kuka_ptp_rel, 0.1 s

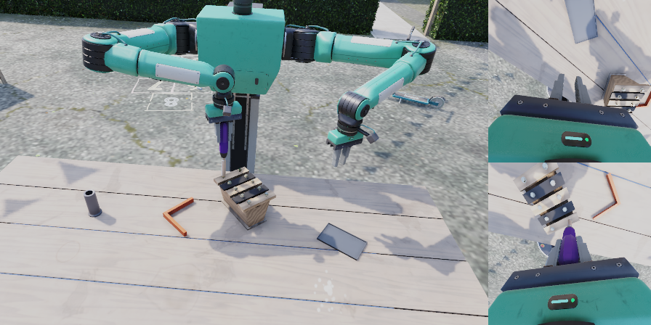R joints 98 23 -100 119 -89 80 70, 445 -22 1052, 3 1 -100, 41 -91 0, 28. L joints 103 71 -113 119 -91 79 -103, 481 372 1012, -1 0 -100, 50 -86 0, 22. Torso joints 709. Base. Camera 1412 95 1659, -81 -4 -59, -7 100 4

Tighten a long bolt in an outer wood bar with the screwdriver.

R: PTP_REL {A1 -0.09, A2 -0.24, A3 -0.08, A4 -0.66, A5 0.44, A6 0.30, A7 -0.44}
R: GRIP(0.4)
L: GRIP(22.9)
